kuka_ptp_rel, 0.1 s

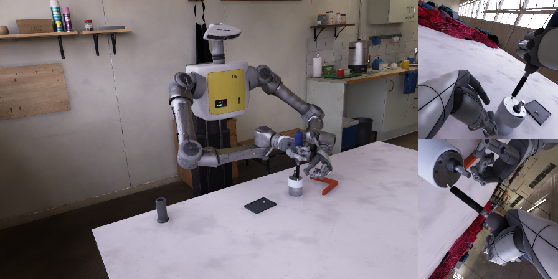R joints 43 24 -71 102 -32 -62 -5, 672 22 956, 94 -32 -12, 31 95 -10, 0, tips 22 64 115, 22 42 72, 6 41 72, -10 34 69. L joints 20 49 -43 110 61 -27 53, 585 125 829, -11 -81 -57, -99 13 0, 6, tips 17 -34 122, 19 -67 124, 7 -47 80, -11 -44 71. Torso joints 730. Base. Camera 1561 -831 1427, -86 42 -29, 46 88 -7

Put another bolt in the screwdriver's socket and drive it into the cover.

R: PTP_REL {A1 -0.22, A2 -0.11, A3 -0.09, A4 -0.17, A5 -0.88, A6 0.09, A7 0.26}
L: GRIP(5.8)
